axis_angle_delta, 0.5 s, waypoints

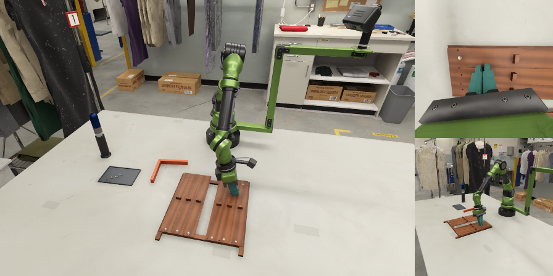R 359 112 27, -5 25 -97, 98 22 1, 6. Camera 987 174 691, -80 -21 -56, -24 97 -2

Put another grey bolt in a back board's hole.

position: -0.1 0.1 -0.3; rotation: -0.98 -0.22 0.00 5.2; gripper: 2.1
